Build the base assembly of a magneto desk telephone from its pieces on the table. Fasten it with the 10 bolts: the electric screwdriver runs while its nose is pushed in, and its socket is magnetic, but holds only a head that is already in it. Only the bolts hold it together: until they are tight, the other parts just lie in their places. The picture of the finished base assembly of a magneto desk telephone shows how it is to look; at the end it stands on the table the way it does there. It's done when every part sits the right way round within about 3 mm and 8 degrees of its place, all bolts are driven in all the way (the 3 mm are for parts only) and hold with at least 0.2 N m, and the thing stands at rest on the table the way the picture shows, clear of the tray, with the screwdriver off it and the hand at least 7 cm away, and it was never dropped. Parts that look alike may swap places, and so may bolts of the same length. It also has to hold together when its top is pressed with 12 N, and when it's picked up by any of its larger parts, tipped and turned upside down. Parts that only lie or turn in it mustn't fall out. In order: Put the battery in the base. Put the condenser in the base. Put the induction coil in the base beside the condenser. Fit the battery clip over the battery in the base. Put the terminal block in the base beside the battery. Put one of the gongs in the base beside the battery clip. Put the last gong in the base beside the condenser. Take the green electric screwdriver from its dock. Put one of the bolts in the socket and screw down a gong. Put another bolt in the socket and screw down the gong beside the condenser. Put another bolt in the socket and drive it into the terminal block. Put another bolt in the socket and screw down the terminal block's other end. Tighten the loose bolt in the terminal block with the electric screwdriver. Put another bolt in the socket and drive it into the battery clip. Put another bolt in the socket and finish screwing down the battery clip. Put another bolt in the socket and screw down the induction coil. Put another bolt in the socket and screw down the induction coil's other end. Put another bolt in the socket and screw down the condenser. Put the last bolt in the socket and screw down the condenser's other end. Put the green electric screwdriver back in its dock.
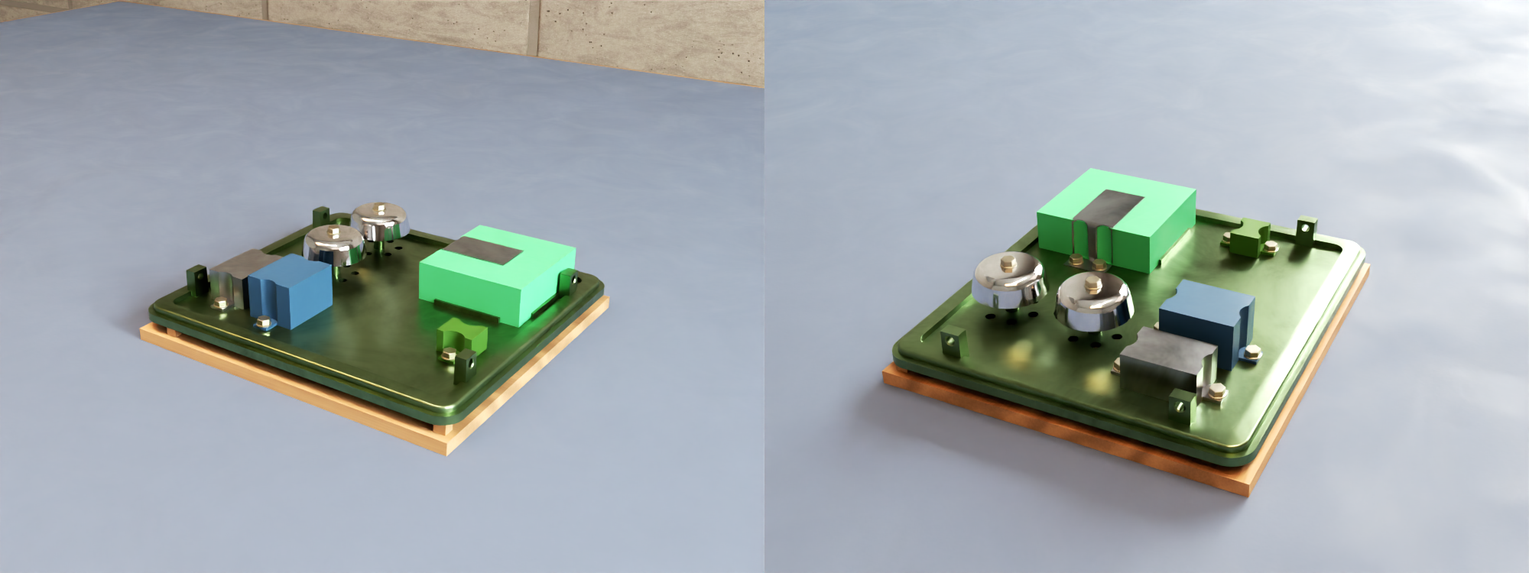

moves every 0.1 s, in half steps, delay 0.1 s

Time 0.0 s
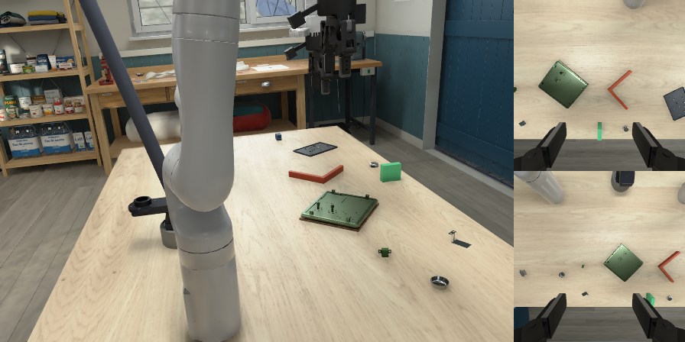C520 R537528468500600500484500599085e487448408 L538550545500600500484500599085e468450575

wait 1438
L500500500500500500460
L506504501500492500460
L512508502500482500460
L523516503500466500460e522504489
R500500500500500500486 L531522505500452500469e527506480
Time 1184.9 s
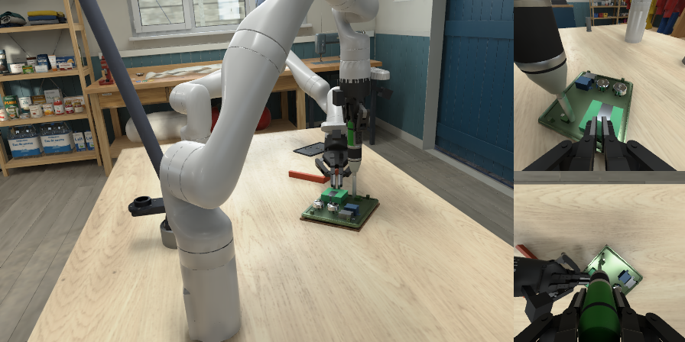C520 R556576515501600501516501401037e519471449 L546611523484554417402500519006e512535644

hold
hold
hold
hold
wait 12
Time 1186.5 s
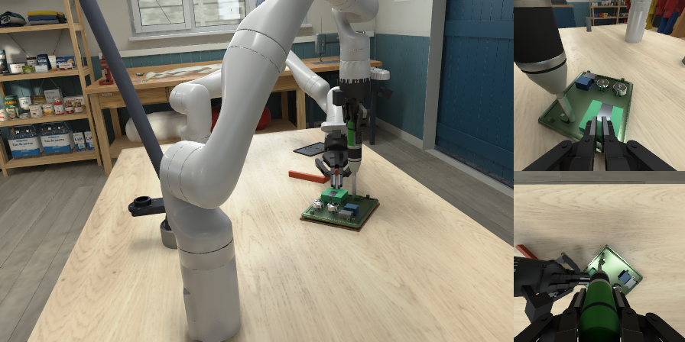C520 R556576515501600501516501401037e519471449 L546611523484554417402500519006e512535644

hold
hold
hold
hold
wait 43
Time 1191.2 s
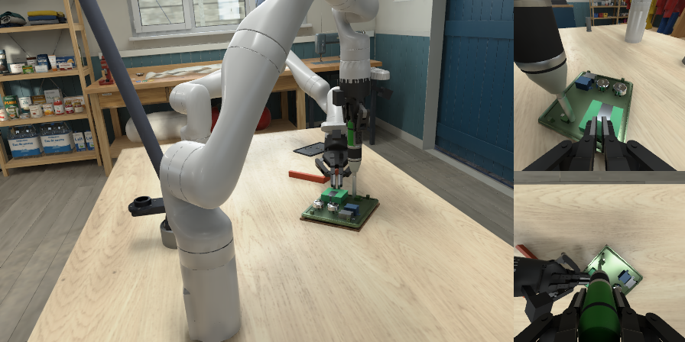C520 R556576515501600501516501401037e519471449 L546611523484554417402500519006e512535644

hold
hold
hold
hold
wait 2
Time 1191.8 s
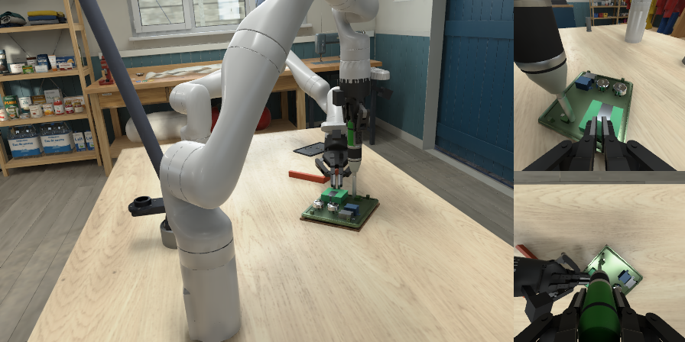C520 R556576515501600501516501401037e519471449 L546611523484554417402500519006e512535644

hold
hold
hold
hold
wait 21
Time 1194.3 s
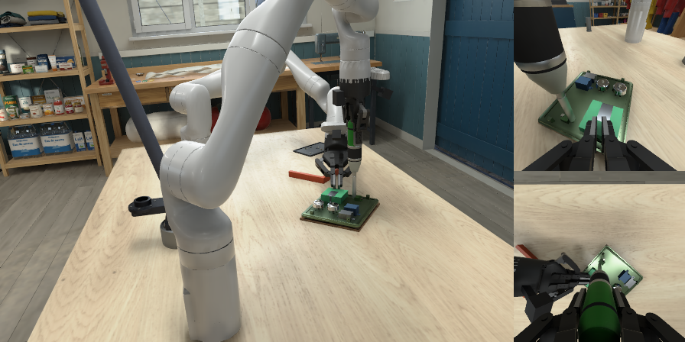C520 R556576515501600501516501401037e519471449 L546611523484554417402500519006e512535644

hold
hold
hold
hold
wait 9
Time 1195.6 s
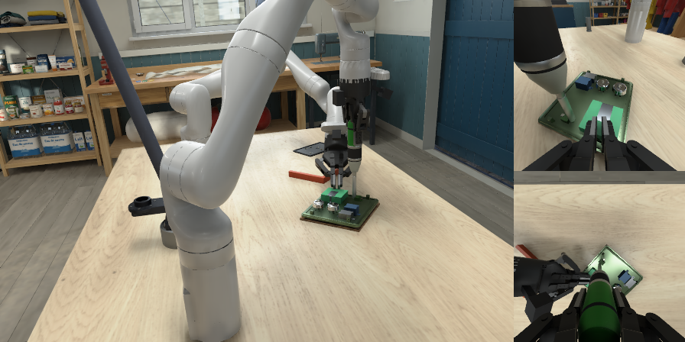C520 R556576515501600501516501401037e519471449 L546611523484554417402500519006e512535644

hold
hold
hold
hold
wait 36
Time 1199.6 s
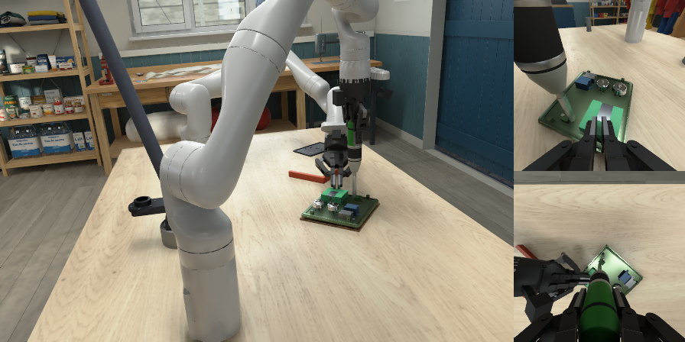C520 R556576515501600501516501401037e519471449 L546611523484554417402500519006e512535644

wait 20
R500496500
hold
R500498500
R500500500
R502500496
R504502497
hold
R504502502
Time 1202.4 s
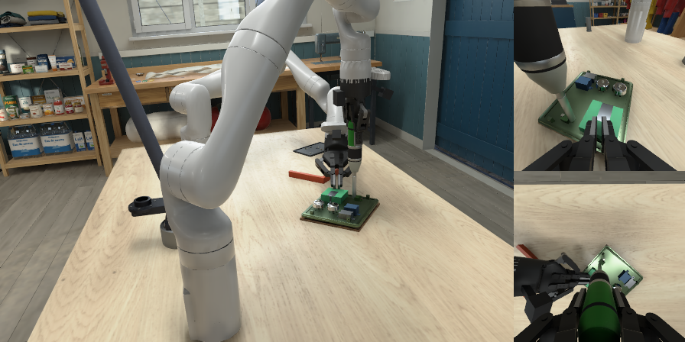C520 R556576515500600501516501401037e519471449 L546611523484554417402500519006e512535644

R500502504
R498502504
R495502502
R496500500
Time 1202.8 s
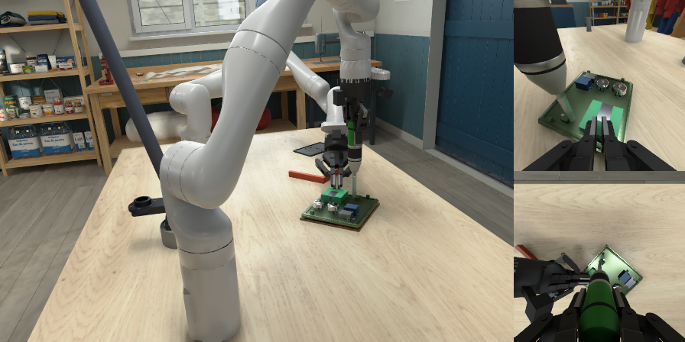C520 R556576515501600501516501401037e519471449 L546611523484554417402500519006e512535644

R498502499
R499502497
R500502496
R502502496
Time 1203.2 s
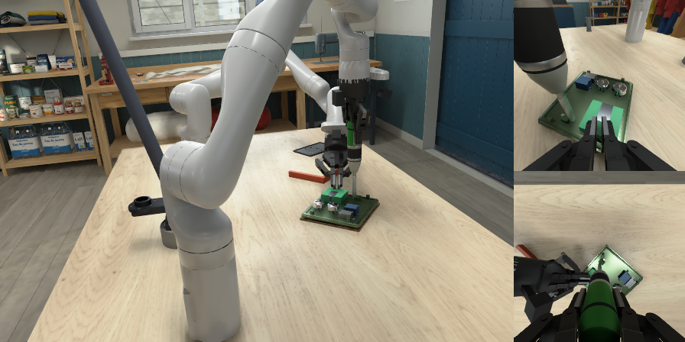C520 R556576515501600501516501401037e519471449 L546611523484554417402500519006e512535644

R503502499
hold
R502502501
R500502500
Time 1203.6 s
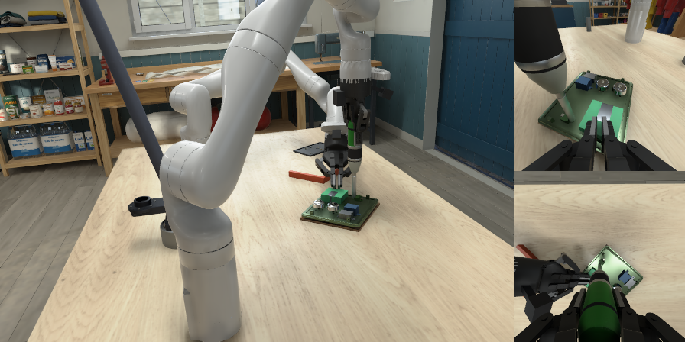C520 R556576515501600501516501401037e519471449 L546611523484554417402500519006e512535644

hold
hold
R500502500
hold
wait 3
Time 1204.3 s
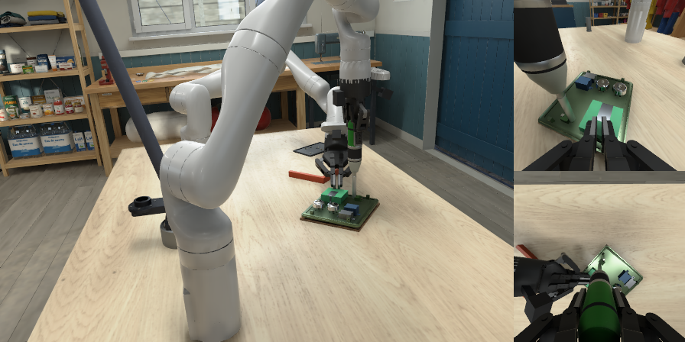C520 R556577515501600501516501401037e519471449 L546611523484554417402500519006e512535644

hold
hold
hold
hold
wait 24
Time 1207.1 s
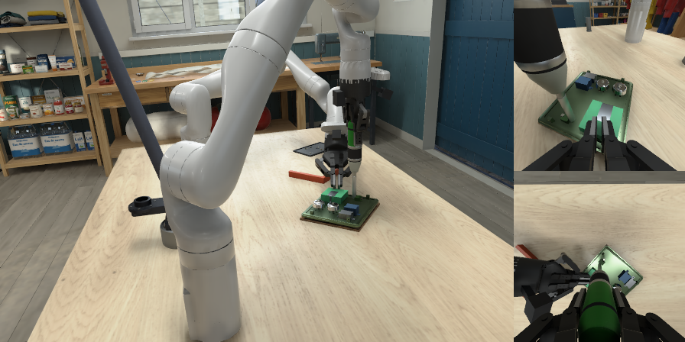C520 R556577515501600501516501401037e519471449 L546611523484554417402500519006e512535644

hold
hold
hold
hold
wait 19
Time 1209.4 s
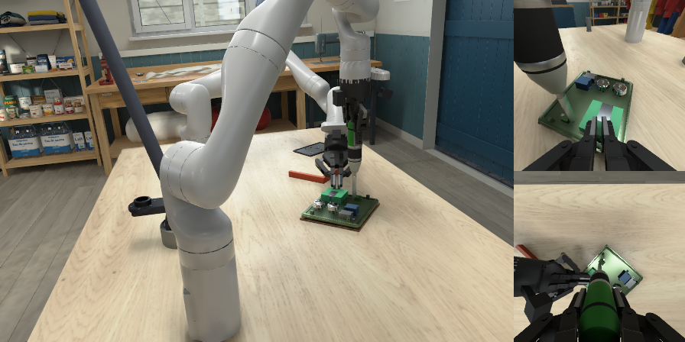C520 R556577515501600501516501401037e519471449 L546611523484554417402500519006e512535644

hold
hold
hold
hold
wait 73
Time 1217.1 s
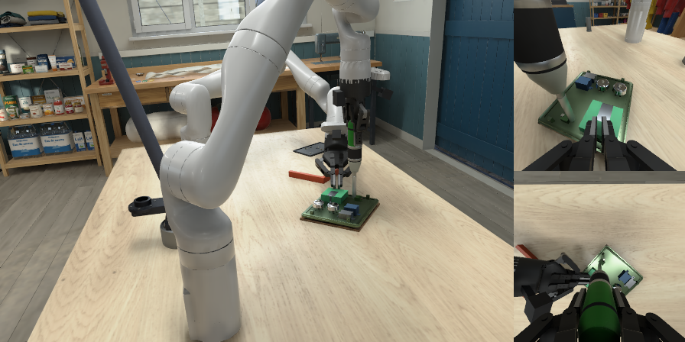C520 R556577515501600501516501401037e519471449 L546611523484554417402500519006e512535644

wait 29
R500504500
R500510500
R500512500
hold
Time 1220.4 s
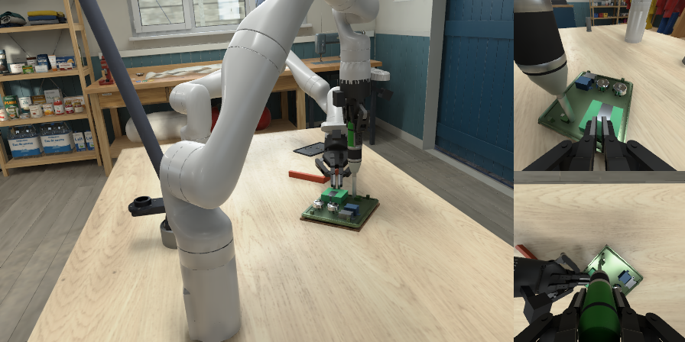C520 R556577515501600501516501401037e519471449 L546611523484554417402500519006e512535644

hold
R500508500
hold
hold
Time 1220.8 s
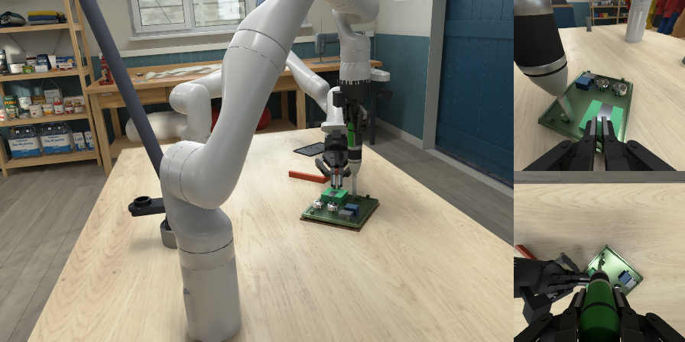C520 R556577515501600501516501401037e519471449 L546611523484554417402500519006e512535644

R500508500
hold
hold
R500508500
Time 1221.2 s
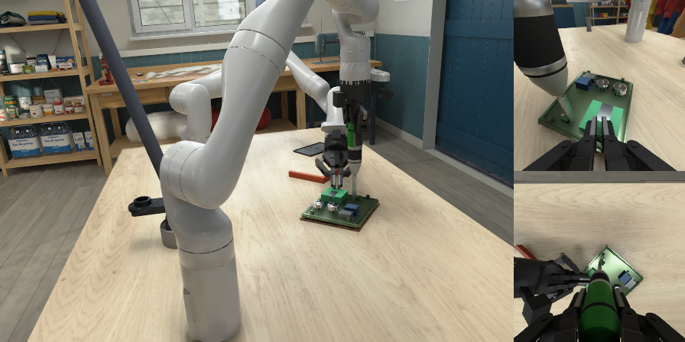C520 R556577515501600501516501401037e519472449 L546611523484554417402500519006e512535644

hold
R500510500
hold
hold
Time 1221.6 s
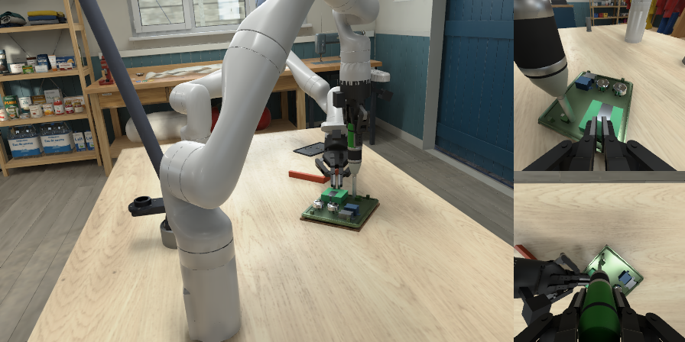C520 R556578515501600501516501401037e519472449 L546611523484554417402500519006e512535644

R500508500500500500500
hold
hold
hold
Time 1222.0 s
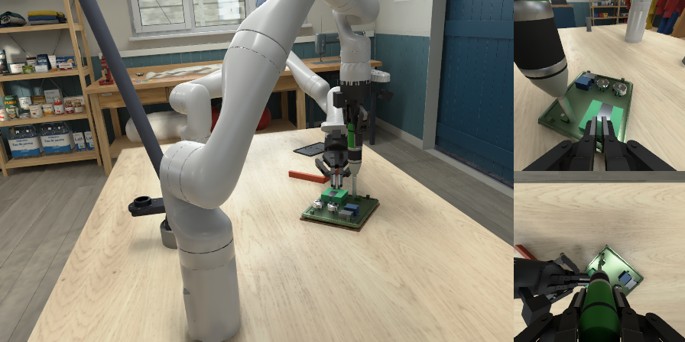C520 R556578515501600501516501401037e519472449 L546611523484554417402500519006e512535644

hold
R500508500
hold
hold
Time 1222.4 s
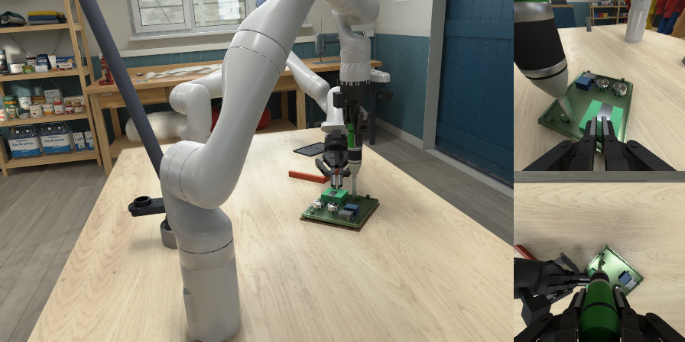C520 R556578515501600501516501401037e520472449 L546611523484554417402500519006e512535644

hold
hold
hold
hold
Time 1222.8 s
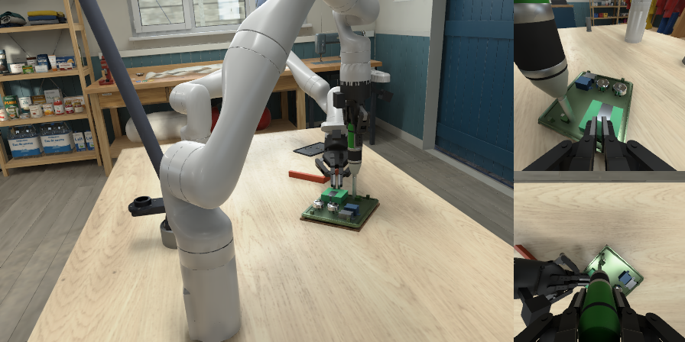C520 R556578515501600501516501401037e520472449 L546611523484554417402500519006e512535644

hold
hold
hold
hold
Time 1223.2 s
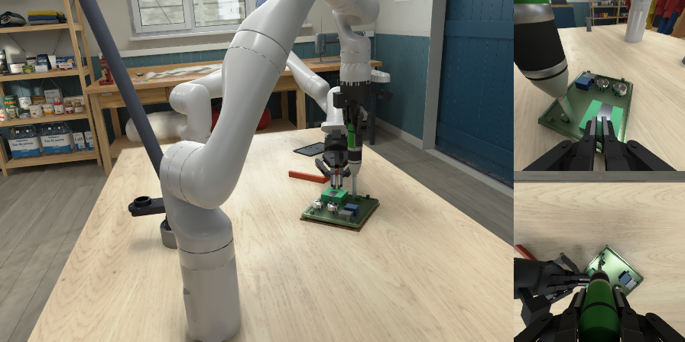C520 R556578515501600501516501401037e520472449 L546611523484554417402500519006e512535644

hold
R498506499
R498502499
R501498498
hold
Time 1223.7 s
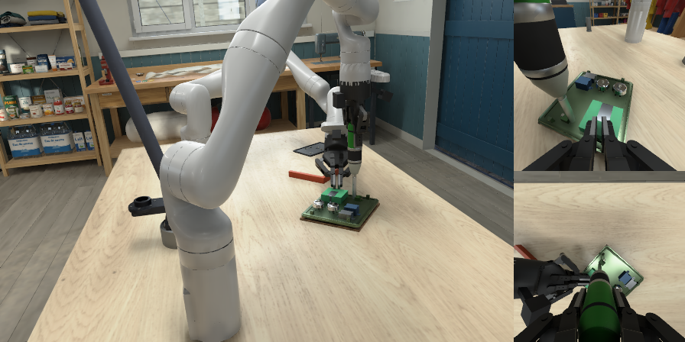C520 R556578515501600501516501401037e519472449 L546611523484554417402500519006e512535644

R501500498
hold
hold
R500502500
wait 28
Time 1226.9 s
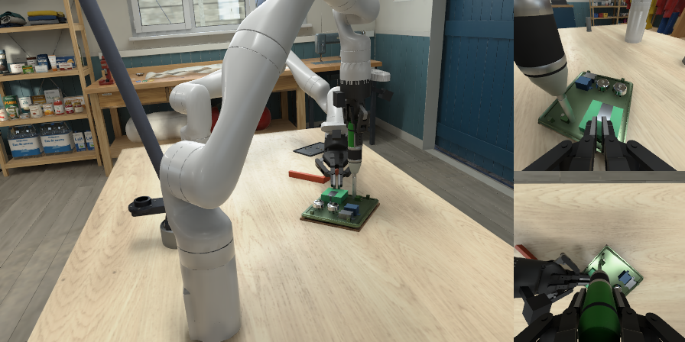C520 R556577515501600501516501401037e519472449 L546611523484554417402500519006e512535644

hold
hold
hold
hold
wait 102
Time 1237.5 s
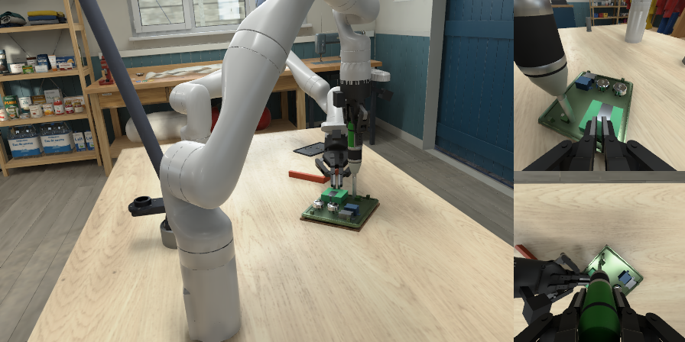C520 R556577515501600501516501401037e519472449 L546611523484554417402500519006e512535644

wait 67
R500500500
R500496500
R500490500
R500484500
R504476497
R511472497
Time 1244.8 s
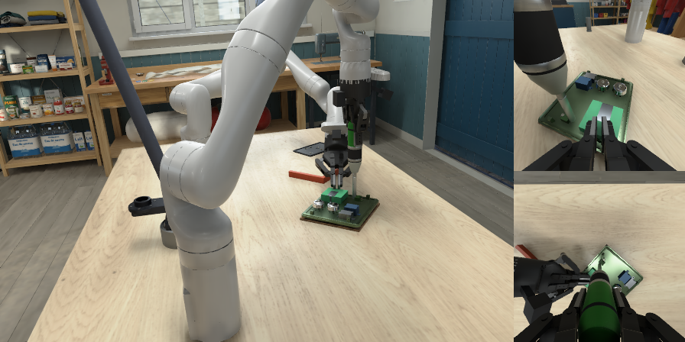C520 R556575515501600501516501401037e519471448 L546611523484554417402500519006e512535644

R519484490
R522494485e516502488
R520500488
R510500494
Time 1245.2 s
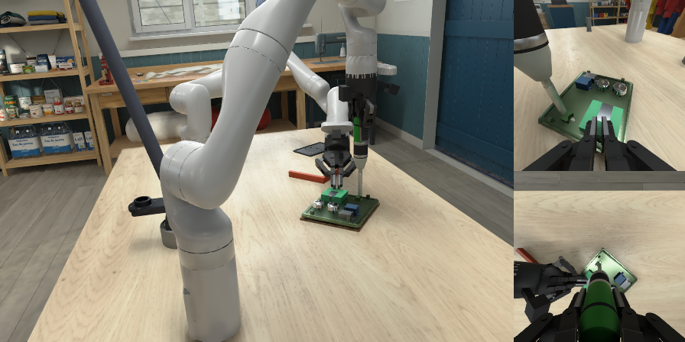C520 R560574512501600501515500401037e520471447 L546611523484554417402500519006e512535644

R503500499
hold
hold
hold
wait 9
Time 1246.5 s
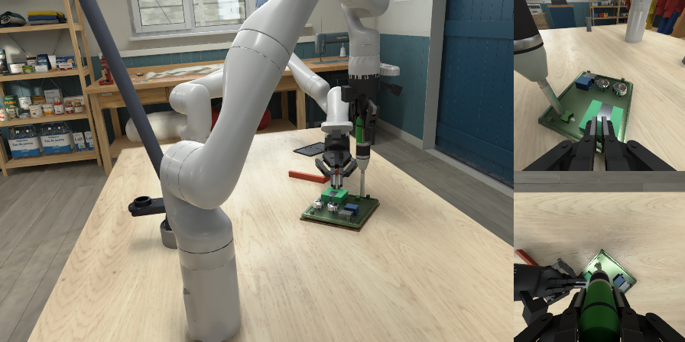C520 R561574512501600501516501401037e521471446 L546611523484554417402500519006e512535644

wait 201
R499500502
R499502502
R500504500
R500504500
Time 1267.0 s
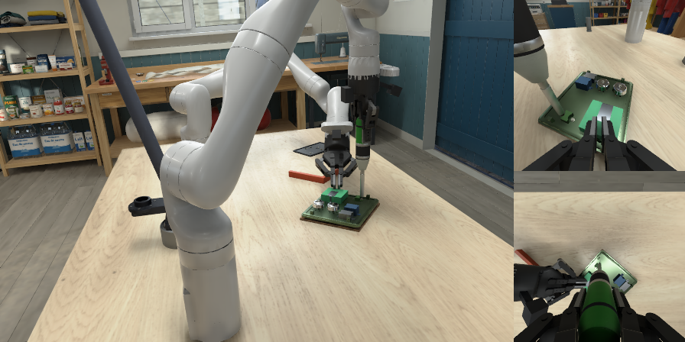C520 R561575512501600501516501401037e521472447 L546611523484554417402500519006e512535644

R500506500
R500506500
R500506500
hold
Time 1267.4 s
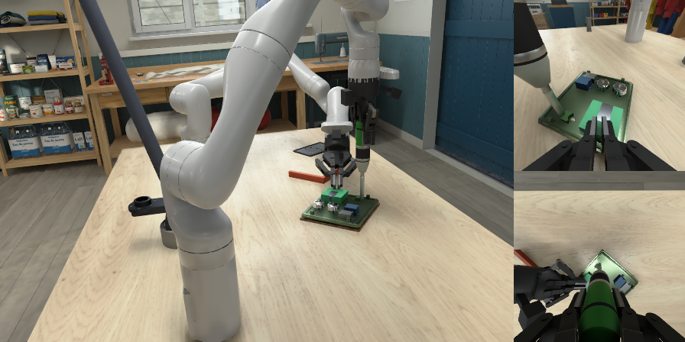C520 R561576512501600501516501401037e522472447 L546611523484554417402500519006e512535644

R498502499
hold
hold
hold
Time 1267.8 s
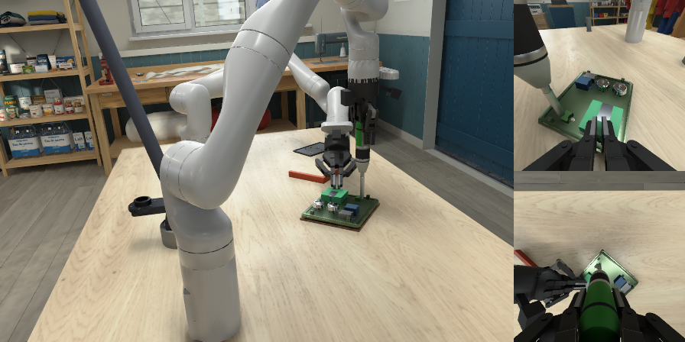C520 R561576512501600501516501401037e522472447 L546611523484554417402500519006e512535644

hold
hold
hold
hold
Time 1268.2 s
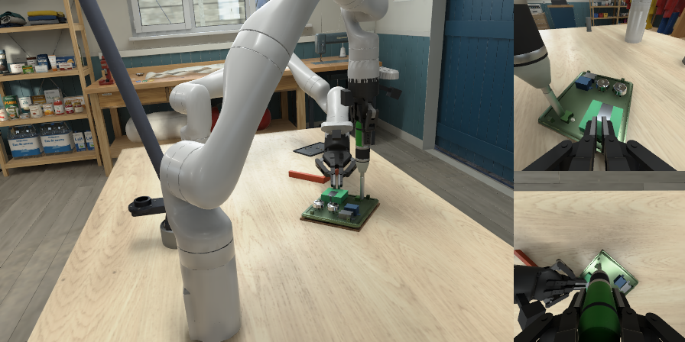C520 R561576512501600501516501401037e522472447 L546611523484554417402500519006e512535644

hold
hold
hold
hold
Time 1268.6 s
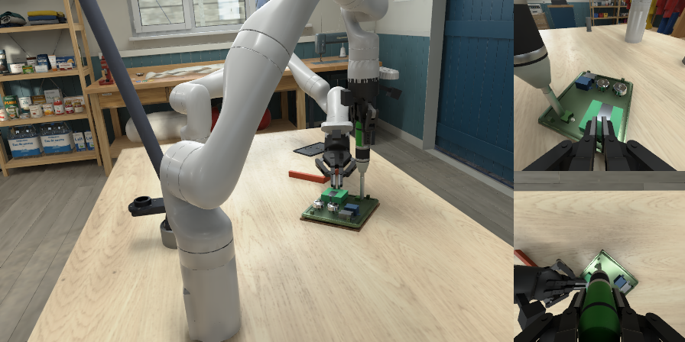C520 R561576512501600501516501401037e522472447 L546611523484554417402500519006e512535644

hold
hold
hold
hold
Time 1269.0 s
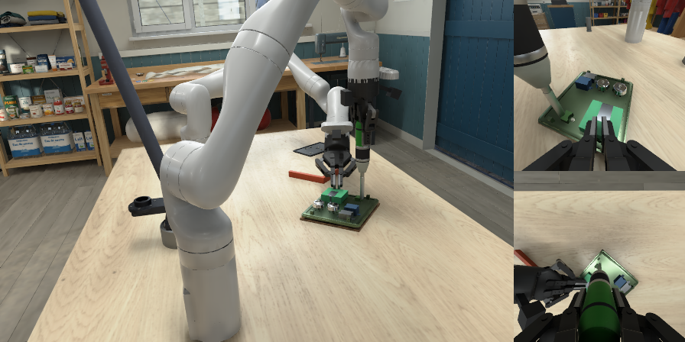C520 R561576512501600501516501401037e522472447 L546611523484554417402500519006e512535644

hold
R500506500
R500514500
R500516500
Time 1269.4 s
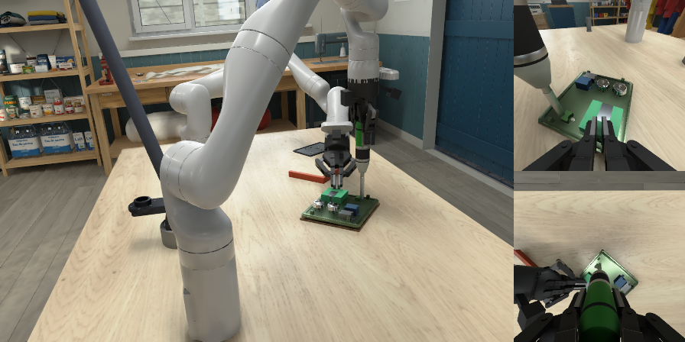C520 R561577512501600501516501401037e522472447 L546611523484554417402500519006e512535644

hold
R500510500
hold
R500510500
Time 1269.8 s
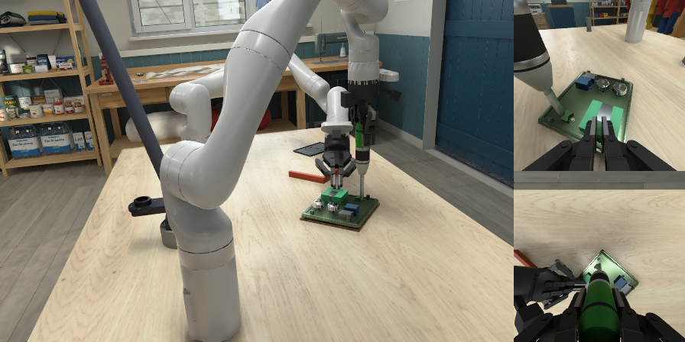C520 R561577512501600501516500401037e522472447 L546611523484554417402500519006e512535644

hold
hold
hold
hold
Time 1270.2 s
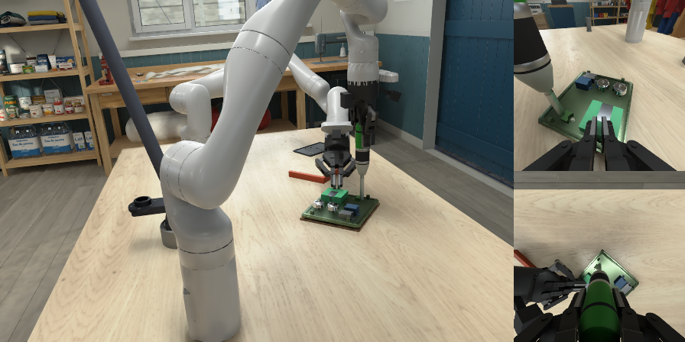C520 R561578512501600500516500401037e522472448 L546611523484554417402500519006e512535644

hold
hold
R500510500
hold
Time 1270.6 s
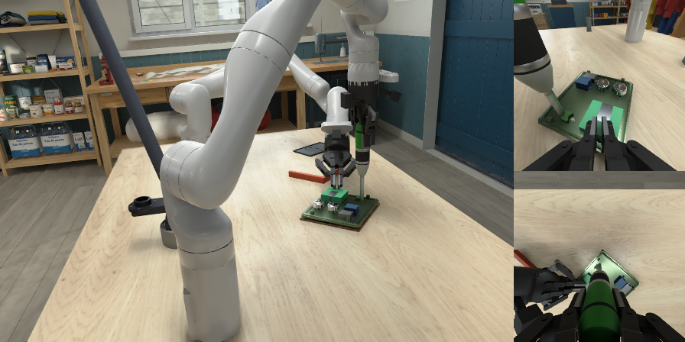C520 R561578512501600501516501401037e522472448 L546611523484554417402500519006e512535644

R499510502
hold
hold
R500508500
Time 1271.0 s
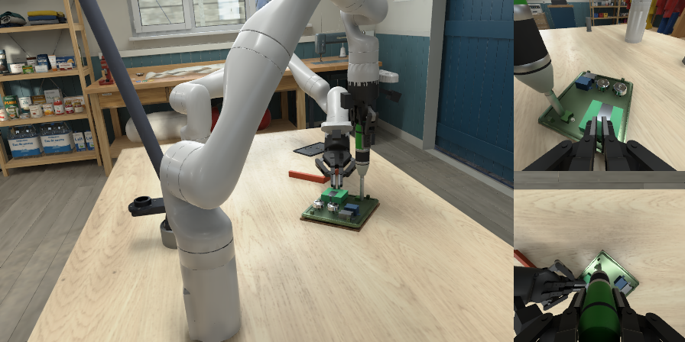C520 R561578512501600500516500401037e522473448 L546611523484554417402500519006e512535644

hold
hold
hold
hold
